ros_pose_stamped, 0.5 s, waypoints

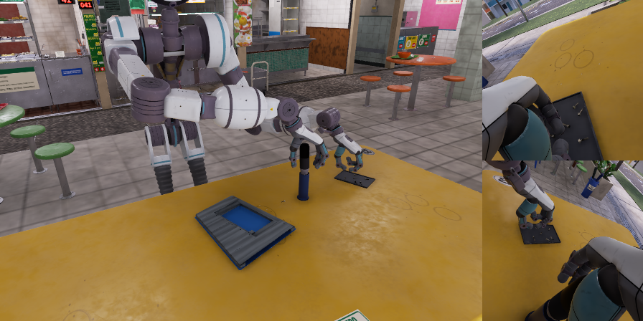R 590 339 915, -6 -6 -100, 33 94 -7, 68, tips 21 14 153, 34 102 154, 9 102 154. L 532 614 791, 8 -9 -99, -83 -56 -2, 0, tips 24 -43 133, 27 -73 136, 9 -54 93. Base. Camera 1529 -368 1458, -83 38 -42, 43 90 -3
right_pose: {position: {x: 0.5896, y: 0.3389, z: 0.9146}, orientation: {x: -0.171, y: -0.985, z: 0.033, w: 0.023}}
right_gripper: {position: 0.0676}
right_thumb: {thumb_x: 0.0210, thumb_y: 0.0141, thumb_z: 0.1530}
right_index: {index_x: 0.0335, index_y: 0.1021, index_z: 0.1542}
right_middle: {middle_x: 0.0089, middle_y: 0.1022, middle_z: 0.1540}
left_pose: {position: {x: 0.5321, y: 0.6139, z: 0.7907}, orientation: {x: 0.882, y: -0.468, z: 0.058, w: 0.022}}
left_gripper: {position: 0.0002}
left_thumb: {thumb_x: 0.0237, thumb_y: -0.0431, thumb_z: 0.1334}
left_index: {index_x: 0.0270, index_y: -0.0732, index_z: 0.1357}
left_middle: {middle_x: 0.0088, middle_y: -0.0542, middle_z: 0.0932}
base: {forward: 0.0000, left: 0.0000, turn_left: 0.000}

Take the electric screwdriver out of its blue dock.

right_pose: {position: {x: 0.5898, y: 0.3387, z: 0.9033}, orientation: {x: -0.171, y: -0.985, z: 0.033, w: 0.023}}
right_gripper: {position: 0.0414}
right_thumb: {thumb_x: 0.0223, thumb_y: 0.0320, thumb_z: 0.1515}
right_index: {index_x: 0.0335, index_y: 0.0927, index_z: 0.1542}
right_middle: {middle_x: 0.0089, middle_y: 0.0942, middle_z: 0.1531}
left_pose: {position: {x: 0.5321, y: 0.6139, z: 0.7903}, orientation: {x: 0.882, y: -0.468, z: 0.058, w: 0.022}}
left_gripper: {position: 0.0000}
left_thumb: {thumb_x: 0.0240, thumb_y: -0.0435, thumb_z: 0.1341}
left_middle: {middle_x: 0.0088, middle_y: -0.0543, middle_z: 0.0934}
base: {forward: 0.0001, left: -0.0001, turn_left: 0.000}
